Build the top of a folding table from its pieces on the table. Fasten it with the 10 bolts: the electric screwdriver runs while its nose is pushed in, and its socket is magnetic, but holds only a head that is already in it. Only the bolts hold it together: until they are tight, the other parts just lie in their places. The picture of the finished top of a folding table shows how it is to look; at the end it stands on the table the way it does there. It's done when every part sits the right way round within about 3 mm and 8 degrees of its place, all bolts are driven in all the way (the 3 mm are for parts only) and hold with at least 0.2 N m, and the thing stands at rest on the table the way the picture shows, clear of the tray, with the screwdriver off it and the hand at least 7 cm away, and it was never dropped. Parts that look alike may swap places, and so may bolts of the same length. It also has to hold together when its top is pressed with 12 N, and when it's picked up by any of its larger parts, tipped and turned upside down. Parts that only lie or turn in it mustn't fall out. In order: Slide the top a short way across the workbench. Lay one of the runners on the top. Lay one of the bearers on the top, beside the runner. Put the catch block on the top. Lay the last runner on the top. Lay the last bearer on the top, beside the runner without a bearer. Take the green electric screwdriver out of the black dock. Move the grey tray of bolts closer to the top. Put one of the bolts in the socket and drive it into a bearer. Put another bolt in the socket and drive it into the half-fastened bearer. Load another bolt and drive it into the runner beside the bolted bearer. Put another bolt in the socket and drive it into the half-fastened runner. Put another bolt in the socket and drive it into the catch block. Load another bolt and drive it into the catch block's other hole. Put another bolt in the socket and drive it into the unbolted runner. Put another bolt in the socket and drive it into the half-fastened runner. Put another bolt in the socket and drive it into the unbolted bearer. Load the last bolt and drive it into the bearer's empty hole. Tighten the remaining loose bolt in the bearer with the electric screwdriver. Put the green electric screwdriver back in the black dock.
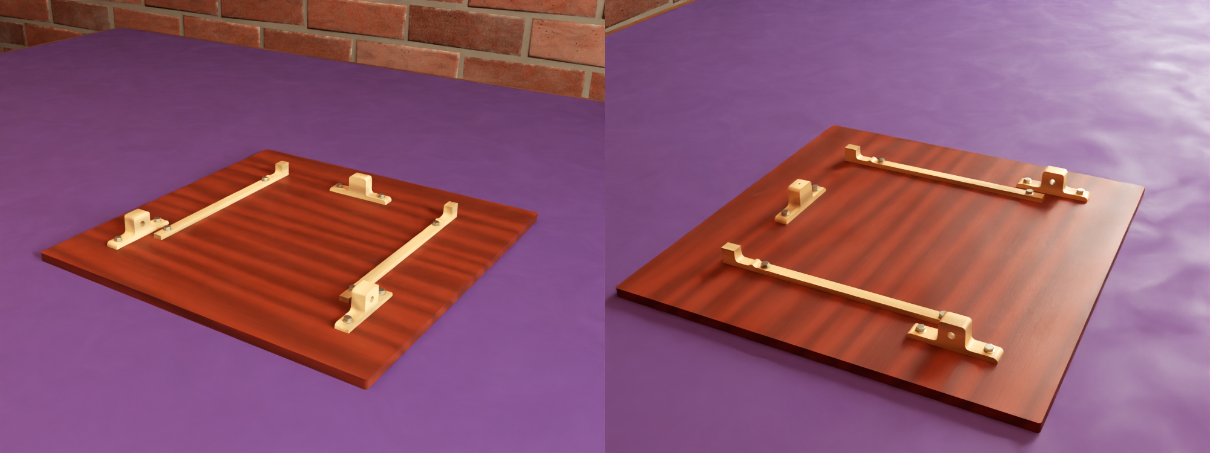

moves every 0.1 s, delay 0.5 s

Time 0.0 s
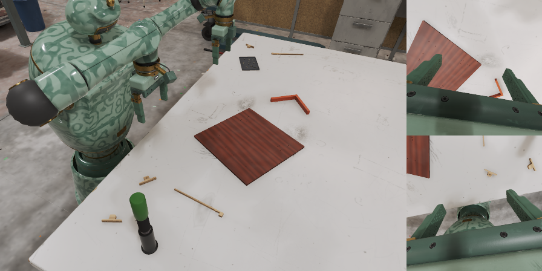C543 R463632421500600500456500410110e415587368 L518635509500600500545499590110e494601574

R499499500 L499499500
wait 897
R500500501
R499501503502501500500
R499501506504503500500e499501499
R498501509506504501500
R497502513508506502500e499501499
R497502517510508502500e498500498
R496501521513511503500e497501497
R495499525516513504500e497503496
R495498529518515506500e497505495
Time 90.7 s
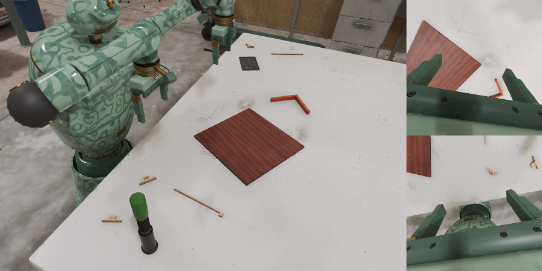C543 R463633422500600503454503411110e415588367 L518635509500600500545499590110e494601574

R496495532521518508500e497505495
R496491535523521511500e496506494
R497485537525524514500e496506494
R500479536527527517500e496506494
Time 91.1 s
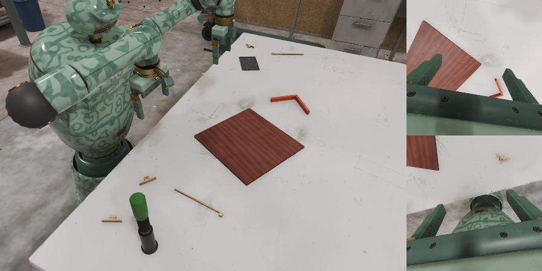C543 R462633429498598518444513418110e414588367 L518635509500600500545500590110e494601574

R504473535529530522500e495507493
R508468532531532526500e495508493
R516464527532534530500e495508493
R523461519533536534500
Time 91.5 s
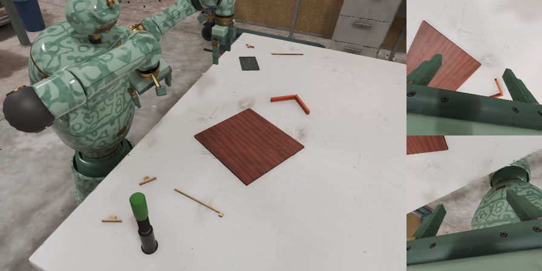C543 R460632442495589546423526442110e413590365 L518635509500600500545500590110e494601574

R529461511535537539500e494509492
R537464500536537543500
R544471488537537547500 L500500500
R547481477538537548500
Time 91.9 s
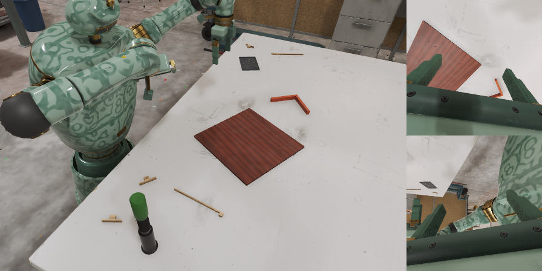C543 R462621457499562579401512490110e411592363 L518635509500600501545499590110e494601574

R548492466539537550500
R546506458539537551500
R542521451539538551500
R534534448538538550500
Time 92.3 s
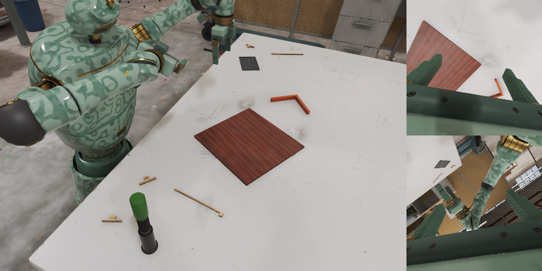C543 R474605462523523594419451532110e409595360 L518635509500600500545499590110e494601574

R523546446537538549500e494509494
R511555447535538547500
R498562451532538546500
R486565455529538544500e495505497
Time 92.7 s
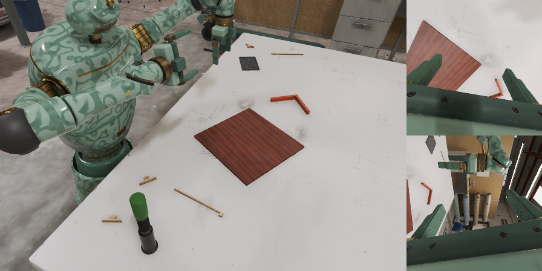C543 R494602449562506578492401513110e406598358 L518635509500600500545500590110e494601574

R475563461525537542500e495506496
R465561466521536540500e495505497
R457554472517534537500e496503498
R452548477513532535500e496504498
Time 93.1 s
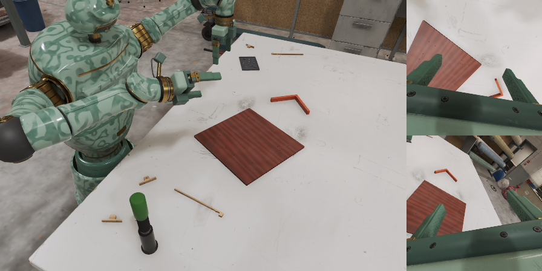C543 R505620427586527543548429449110e404601355 L518635509500600500545500590110e494601574

R450540482510529532500e497502498
R450534486507526529500e498503499
R453526489504523526500e498502499 Le500503500
R456521492503520524500e499503499
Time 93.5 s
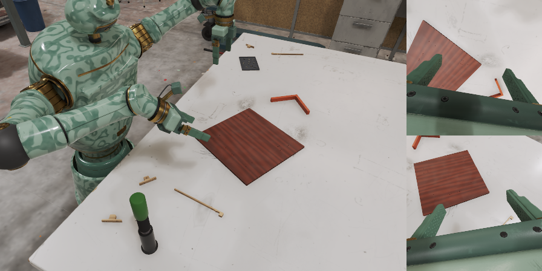C543 R495646410573566517534486407110e401604353 L518635509500600500545500590110e494601574

R461515493502517521500e499503499
R466508495501514518500
R470507497500511515500e500501500
R477506497499508512500
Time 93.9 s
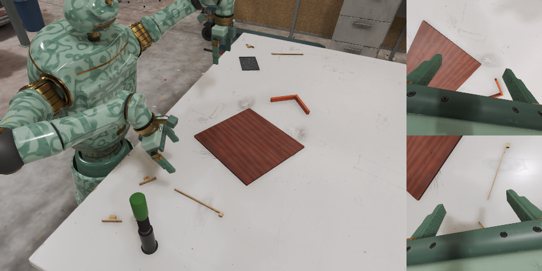C543 R475664402541591505493509401110e398606352 L518635509500600501545499589110e494600574

R485504498499505508500e500502499
R490500499500503505500
R494499500
R498500500500501501500
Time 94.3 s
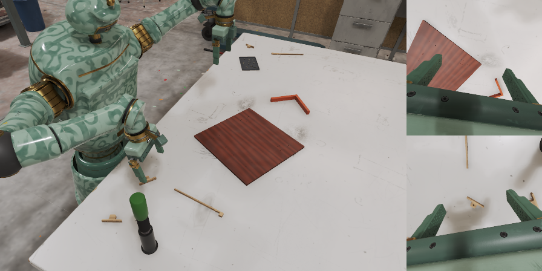C543 R459670399513599501465506407110e397607351 L518635509500600500544500590110e494601574

hold
hold
hold
hold
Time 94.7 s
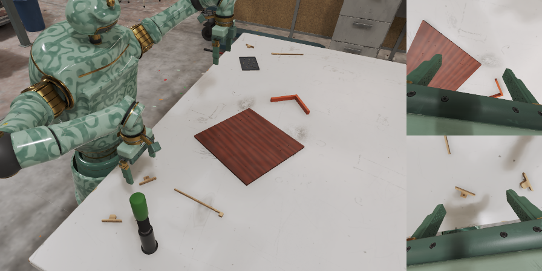C543 R452672398501600500456501410110e397607351 L518635509500600500544499590110e494601574

hold
R499496501 L499496501
R499488501 L498488501
R499479500499500499500e496482504 L498479501500500499500e490472501
R499475500e495475505 L498474501e490467501
R499476501e496476505 L498476501e493468500
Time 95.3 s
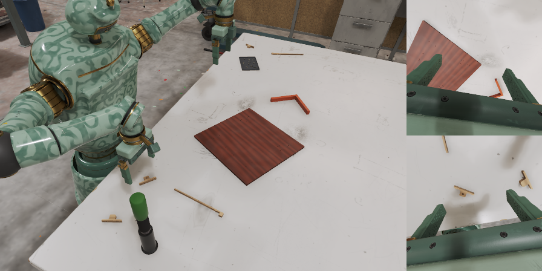C543 R451672398500600500456500410110e397607351 L518635509500600501545499590110e494601574

R499484501 L500484500e496475500
R501492499501500501500 L503493499500500501500
R501498499
Le500498501
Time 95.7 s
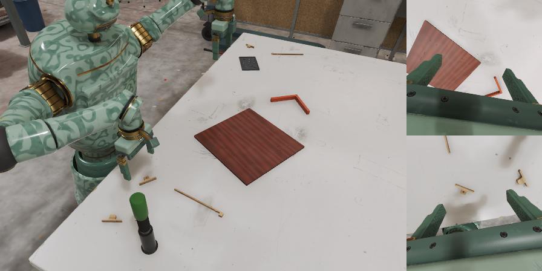C543 R451666398501600499456500410110e396604352 L518629509501600501545499590110e492595574

Re500501500
hold
L499501500
R501499500
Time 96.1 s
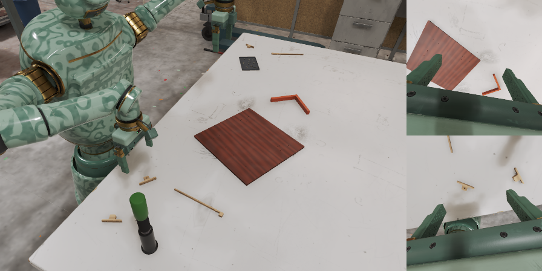C543 R451660398500600500456500410110e395595354 L518623510500600501545499589110e489585573

hold
hold
hold
hold
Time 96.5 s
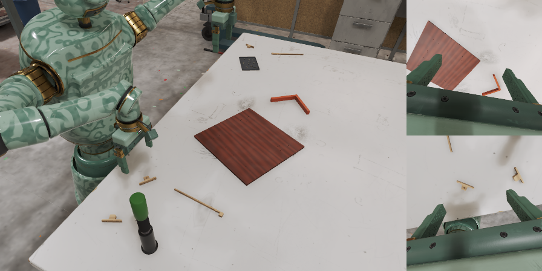C543 R451660398500600500456500410110e395596354 L518623509500600501545499589110e490585573

hold
hold
hold
hold
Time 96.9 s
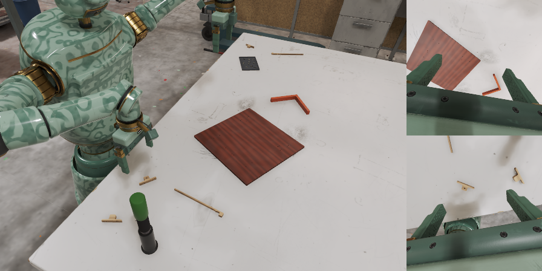C543 R451660398500600500456500410110e395596354 L518623509500600501545499589110e489585573

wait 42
R500500500500500500460 L500499500500500500460
R501501502500500500460 L501502500500500500460
R503502506500501500460 L504506500500501500460
R508505512499503500460 L509514500500503500460
R513509519499504500460 L515521500500505500460
R519513527500506500470 L522530500500506500465
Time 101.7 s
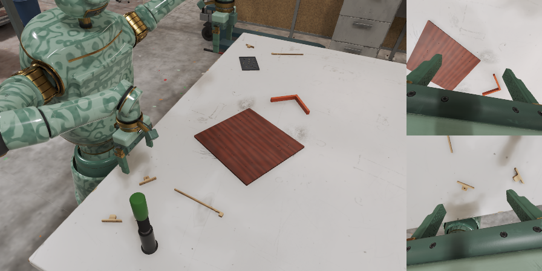C543 R451660398500600500456500410107e395596354 L518623509500600501545499590110e489585573

R524516533500508500500 L526538499500508500500
R527518538500509499500 L528543499499509499500
R529519540500509499500 L529545499499509499500
R528518540501509499500 L529544499500509499500
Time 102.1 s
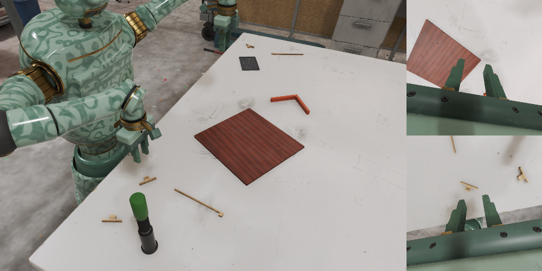C543 R454662401500600499453499412016e398596355 L521627509500600501547499588025e491587573

R528518541501510499500 L530544498500509499500
R528519541501510499500 L530544499500510499500e510521487
R528519541500509499500 L530545500499510499500
R528519540500509499500 L530545499499509499500
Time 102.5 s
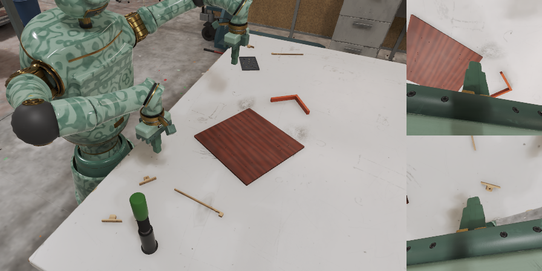C543 R464670416499600499443499418000e416596363 L532644509500600501557500582000e496596571

R528519539500509499500 L530544499500509499500
R525520534501508499500 L527542498500508499500
R521522529501507499500 L523541498499507499500
R516523522500506499500 L517538498499506499500
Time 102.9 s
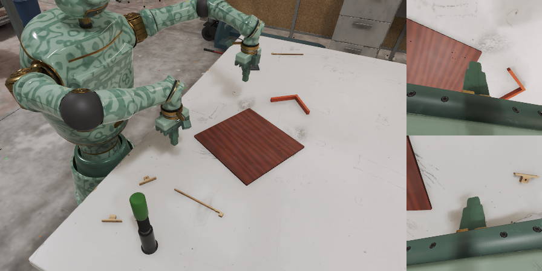C543 R476678433499600499432499427000e433599377 L545663508499600501568500573000e500606565

R511523516500504499500 L511534498500504498500
R507521510 L505528497500502498500
R505518505 L500522497e499509493
R504513503e500514505 L497515497
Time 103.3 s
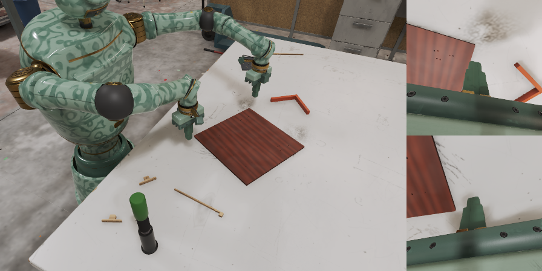C543 R487687448499600499424499436000e446605394 L557682507499600501577501564000e505616557

R504507503 L495508497
R503504503 L495504497
R503501502 L496501497
R502500502 L496499498
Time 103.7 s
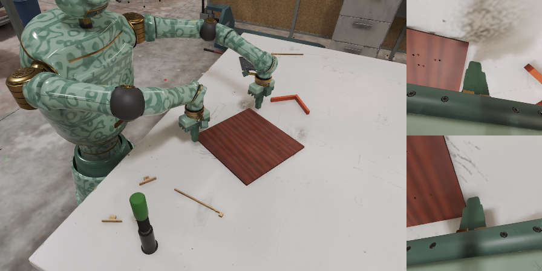C543 R492696454499600499420499439000e450613403 L561696507499600501580500560000e506625550

R502499502
hold
L497499497
hold
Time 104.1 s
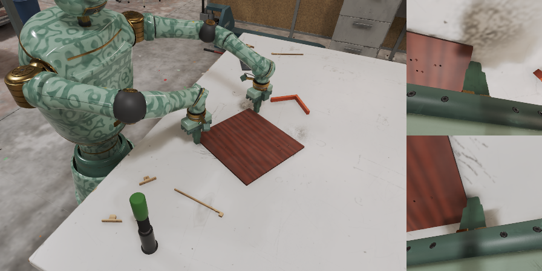C543 R494699456499600500421499439000e450617405 L560700506500600501580500560000e505626549

hold
hold
hold
hold
R500499503 L495499498
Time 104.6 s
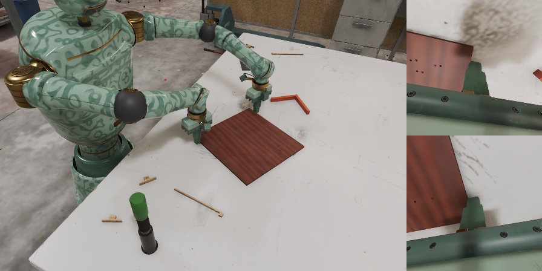C543 R494699456499600499421498439000e451617406 L559700506501600501580498561000e505626550

R497499504 L493499499
R492499507 L487499502
R487499510 L482499504
R481499513 L477499507
R477498515 L473499508
R474499516 L471499509
R476499515 L471499510499501502500
R479499514 L474499508
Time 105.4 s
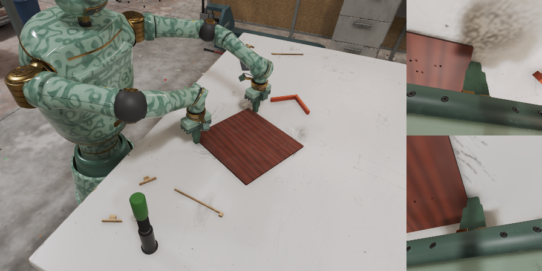C543 R493699456499600499420499439000e451617406 L558700506501600501580498561000e505625552

R483499512 L478500506
R488499509 L484500504
R493499506 L488499502
R496498504 L492499501
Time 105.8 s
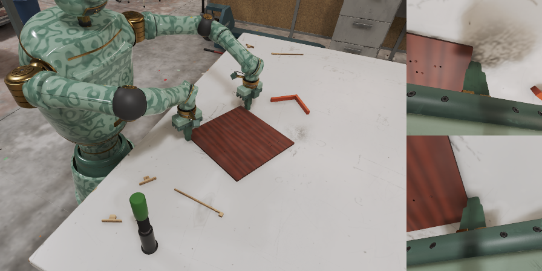C543 R483700461500600499421499439000e450614405 L549700511502600501579498561000e502624562

R496496502 L497497500
R497489499 L500490500
R496481497 L503481501
R495474497 L503473502
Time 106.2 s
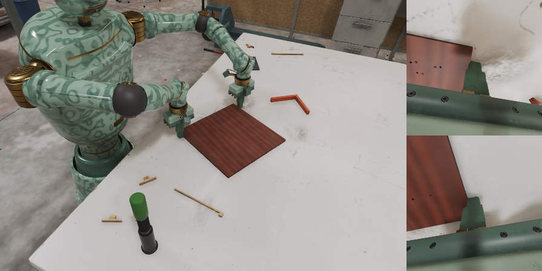C543 R476700465500600499421499439000e451612406 L542700515502600501580498560000e499623569

R496469498 L502469503
R497473499 L502473502
R498483499 L501482501
R499492499 L500492500
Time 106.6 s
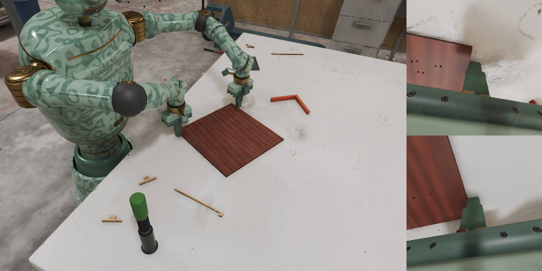C543 R475698465500600499421499439000e450611405 L541698515500600501580499560000e498623570

L500497500
hold
hold
hold
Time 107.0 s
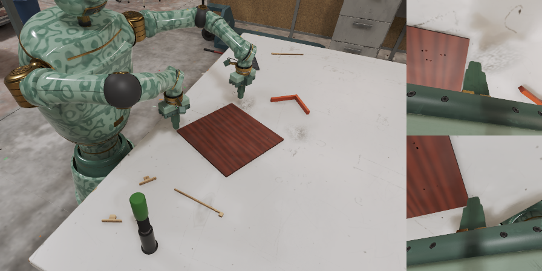C543 R473686464500600500421500439000e448602403 L542687516500600500580500560000e498618572

hold
hold
hold
hold
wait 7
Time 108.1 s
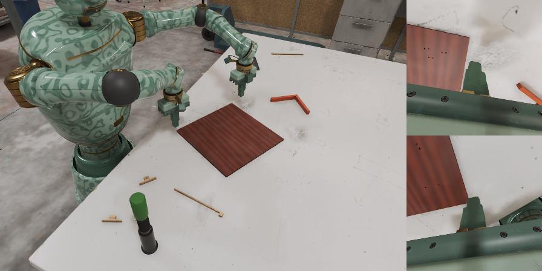C543 R473684464500600500421500439000e448601403 L542685516500600501580500560000e498618572

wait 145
R500499499500500500518 L498499500
R501499495500499500500 L494497499500498500500
R502500488500498500500 L488495497500495500500
R503500478500497500500 L479493495500492500500
R505500468500495500500 L469490492500489500500
R507500459500494500500 L459486489500486500500e494488510
R508501453500493500500 L453484488500484500500
R509501449500492500500 L450484488500483501500
R510502448500492500500 L452485488500484501500
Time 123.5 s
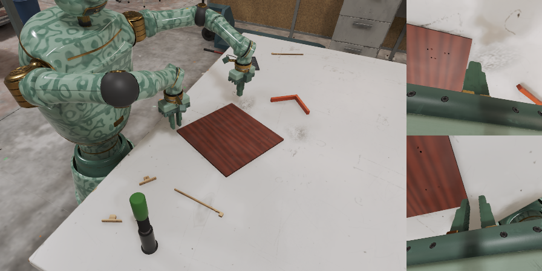C543 R474684462500600500421500438018e447601401 L540684516500600500578500563000e497617573

R511501448499492500500 L460487490500487501500
R510501448499492500500 L469490492500489501500
R509500448500493500500 L479494495500493501500
R509501448500493500500 L488496497500496501500
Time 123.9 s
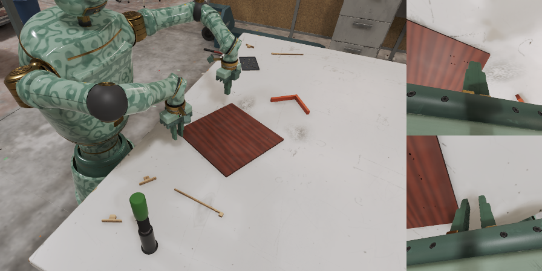C543 R477685445500600500427500432018e442603388 L524679511501600500564499576000e495613577

R509502449499492499500
R508504453499493499500 L498499500
R507507460499494500500
R506511470500495500500
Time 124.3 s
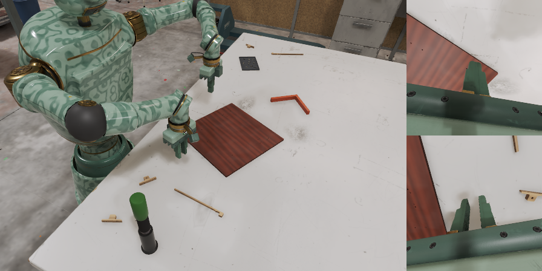C543 R481685423499600500436500423018e433607375 L507674507501600500548499588000e494610578

R504514481
R502513489499499500500
R501510495
R500506499
